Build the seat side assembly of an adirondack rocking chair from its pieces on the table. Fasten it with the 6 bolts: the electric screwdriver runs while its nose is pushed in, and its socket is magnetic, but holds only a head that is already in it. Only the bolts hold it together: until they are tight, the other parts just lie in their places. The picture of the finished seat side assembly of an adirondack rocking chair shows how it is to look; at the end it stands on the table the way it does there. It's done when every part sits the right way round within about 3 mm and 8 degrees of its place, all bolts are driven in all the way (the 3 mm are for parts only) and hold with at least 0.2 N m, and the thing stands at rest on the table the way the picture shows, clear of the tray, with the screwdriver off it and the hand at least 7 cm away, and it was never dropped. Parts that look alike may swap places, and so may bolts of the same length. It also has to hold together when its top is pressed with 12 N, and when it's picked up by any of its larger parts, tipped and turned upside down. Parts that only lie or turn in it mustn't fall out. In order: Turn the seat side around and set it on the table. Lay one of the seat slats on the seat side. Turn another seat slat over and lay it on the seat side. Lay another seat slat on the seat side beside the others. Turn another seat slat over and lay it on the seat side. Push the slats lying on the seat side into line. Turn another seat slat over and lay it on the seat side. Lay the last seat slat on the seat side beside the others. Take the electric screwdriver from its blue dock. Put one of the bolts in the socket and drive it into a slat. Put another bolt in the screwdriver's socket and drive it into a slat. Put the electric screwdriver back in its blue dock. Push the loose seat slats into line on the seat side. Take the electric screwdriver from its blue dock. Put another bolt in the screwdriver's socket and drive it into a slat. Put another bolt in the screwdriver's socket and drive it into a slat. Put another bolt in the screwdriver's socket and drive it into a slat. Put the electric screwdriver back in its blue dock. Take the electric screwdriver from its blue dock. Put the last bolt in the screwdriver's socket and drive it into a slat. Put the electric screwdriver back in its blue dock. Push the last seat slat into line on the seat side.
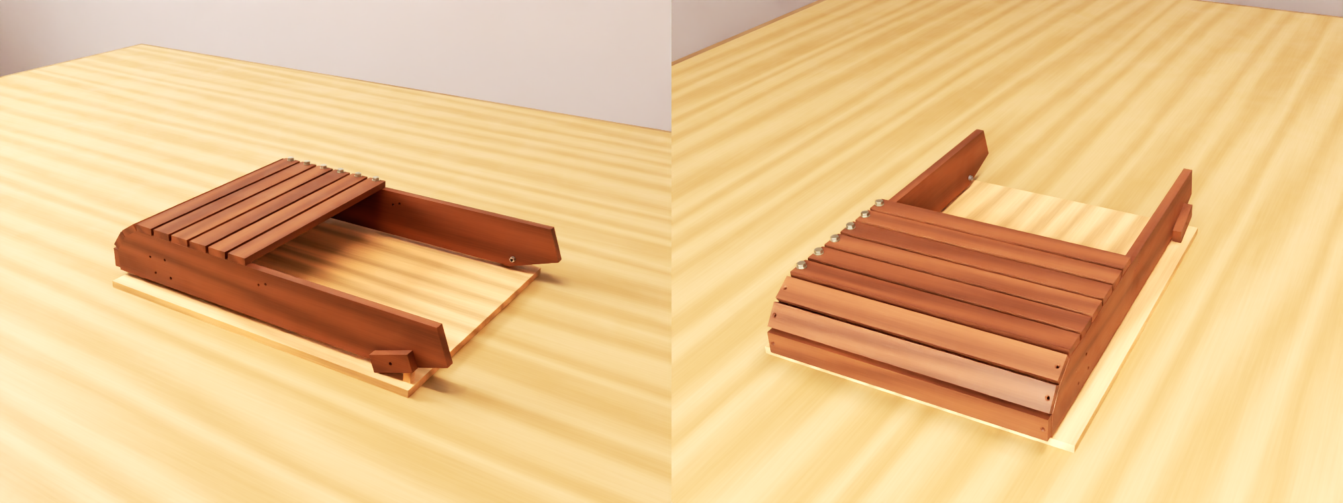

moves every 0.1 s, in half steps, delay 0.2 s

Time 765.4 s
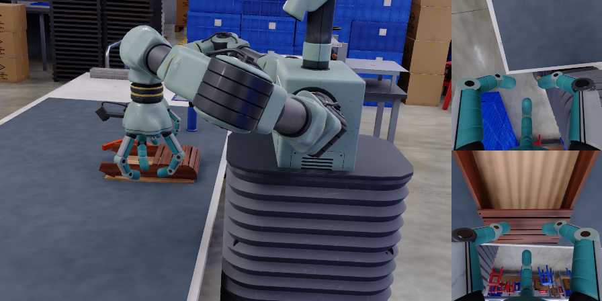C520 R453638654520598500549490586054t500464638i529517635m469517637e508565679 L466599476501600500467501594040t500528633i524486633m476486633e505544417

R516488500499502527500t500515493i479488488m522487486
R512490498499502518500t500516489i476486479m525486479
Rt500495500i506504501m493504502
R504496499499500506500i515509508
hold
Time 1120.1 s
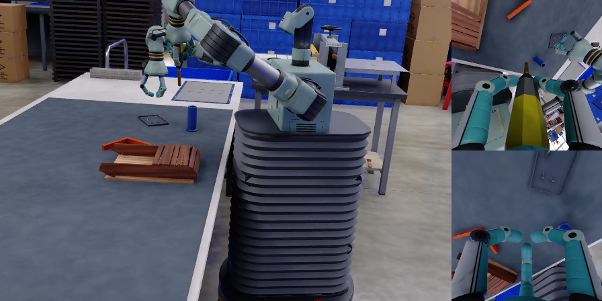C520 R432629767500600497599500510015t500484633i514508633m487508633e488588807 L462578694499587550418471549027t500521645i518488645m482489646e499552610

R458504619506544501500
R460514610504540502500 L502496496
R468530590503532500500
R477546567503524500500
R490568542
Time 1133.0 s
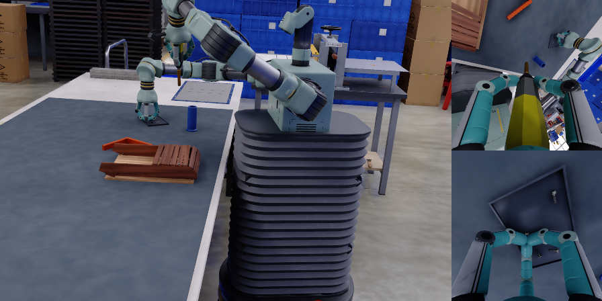C520 R420666795500600500589500455000t500492631i507504631m494503630e490608809 L462578694499587550418471549027t500521645i518488645m482489646e500552610

R509428482493476501500
R519424466484454503500e505474509
R532432448477428506500 Le498502504
R546446429469402510500
R553458413465384518500e527504527
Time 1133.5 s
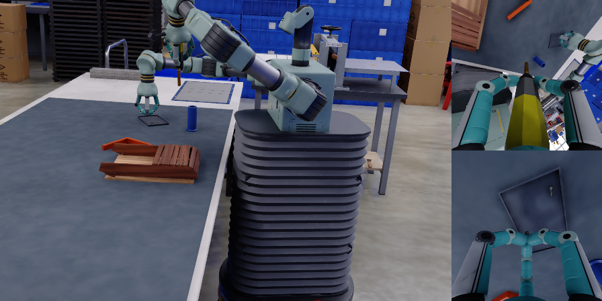C520 R421655792499600495595499469000t500492631i507505631m494503630e491603811 L462578694499587550418471549027t500521645i518488645m482489646e500552611

R558468404460372524500 Le496500501
R562474398460370533500e530526527
R563476397459370541500 L503500497
R564474394459372548500 L503502503
R564474392459374554500 L502508509
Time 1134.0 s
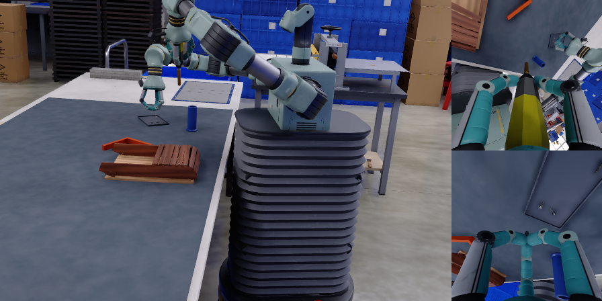C520 R431649774499596471588514545000t500492631i507505631m494503630e497605817 L462578694499587550418471549027t500521645i518488645m482489646e500551610

R563474390458376562500 L501520514
R562474393457380568500 L501532520
R562474396456386576500 L503544526
R563474400459390582500 L505552529
R563474403458396588500 L505554532
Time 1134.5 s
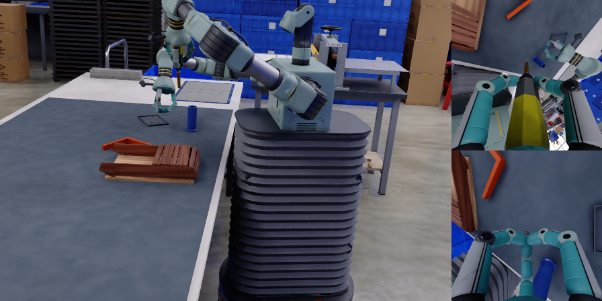C520 R443644752500583445514555583000t500492631i507505631m494503630e502611821 L461582697499587550418471549027t500521645i518488645m482489646e497554611

R561476407459404590500 L502552532
R558480412461416588500 L501552533
R549484424468432578500 L500548531
R537488441475450561500 L501544530
R524490463482468541500 L503536526
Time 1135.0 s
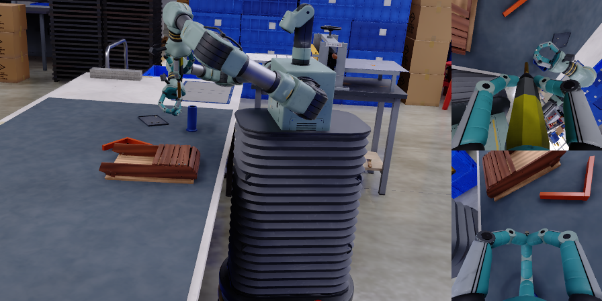C520 R455639734501565424432556547000t500492631i507505631m494503630e507619823 L461593703499587550418471549027t500521645i518488645m482489646e493559614

R512492480489482522500 L504528517
R508494491495492509500 L503516510
R505496496 L503506503
hold
L503498497
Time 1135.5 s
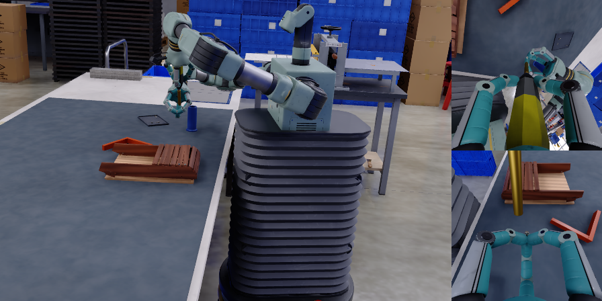C520 R459638727501557418413541527000t500492631i507504631m494503630e507621822 L461600708499587549418471549027t500521645i518488645m482489646e491562616

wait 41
Lm532520475
hold
hold
hold
hold
hold
hold
hold
hold
hold
hold
hold
hold
hold
hold
hold
hold
hold
hold
hold
hold
hold
hold
hold
hold
hold
hold
hold
hold
hold
hold
hold
hold
hold
hold
hold
hold
hold
L500498500500494497500
L497504503501484492500
L492514506500472484500
L489520509501464479500
